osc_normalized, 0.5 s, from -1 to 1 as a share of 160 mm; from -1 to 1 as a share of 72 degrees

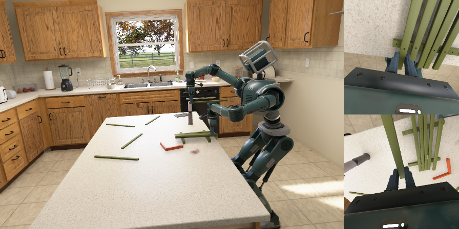R 521 -135 262, 0 0 -100, 0 100 0, 17. L 403 70 56, 0 0 -100, -8 -100 0, 17. Base. Camera 789 1694 662, -6 -96 -26, -100 7 -5

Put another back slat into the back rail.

[0.000, 0.000, 0.000, 0.000, 0.000, 0.000, 1.00, 0.002, -0.014, -0.061, 0.000, 0.000, 0.000, 1.00, 0.000, 0.000, 0.000]
